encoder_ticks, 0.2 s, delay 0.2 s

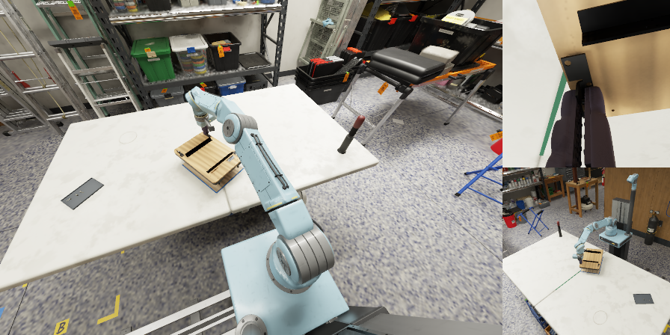R joints -3 71 33 36 -59 92 -36, 765 150 117, 3 2 -100, -51 86 0, 4. Torso joints 485. Base. Camera 11 159 706, 59 -21 -78, -34 -94 0
2013,2851,2426,2461,1379,3089,1643,4,485,0,0,2048

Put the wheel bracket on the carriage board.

2018,2855,2452,2457,1350,3101,1645,0,477,0,0,2048
